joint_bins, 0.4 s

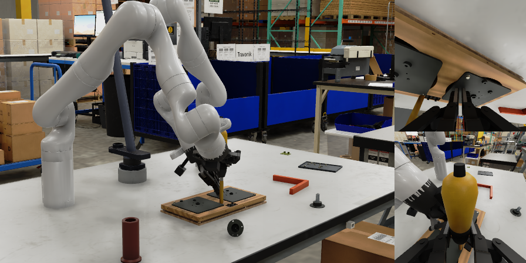R joints 10 52 7 87 -57 86 -34, 462 -44 918, -44 75 -49, 86 50 0, 31. L joints 77 44 20 109 31 33 63, 392 18 813, 44 25 -87, -49 87 0, 5. Camera 1469 -1156 1275, -69 70 -18, 71 71 1

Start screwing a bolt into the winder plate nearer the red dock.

130 129 131 128 126 129 130 0 128 128 128 128 128 128 128 21
